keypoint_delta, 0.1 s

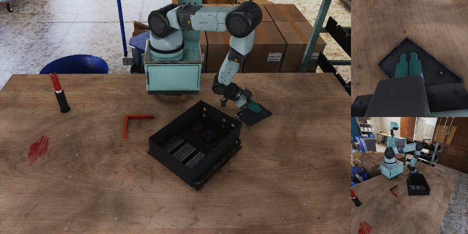R 380 864 1002, 81 58 -7, -9 0 -100, 6. Camera 897, 0 67 74, 100 0 0

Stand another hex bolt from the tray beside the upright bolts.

R506481509490511501492511510
